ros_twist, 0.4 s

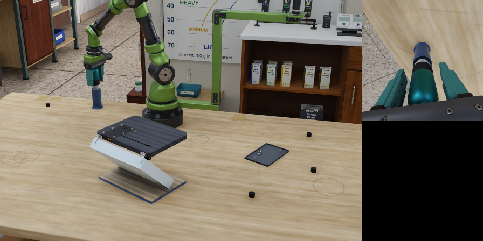R -83 -328 125, -2 -6 -100, 97 -25 0, 59. Camera 1824 575 840, -88 -24 -40, -26 97 -1

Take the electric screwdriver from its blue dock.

twist: {linear: {x: 0.000, y: 0.000, z: 0.000}, angular: {x: 0.00, y: 0.00, z: 0.00}}
gripper: {position: 0.026}
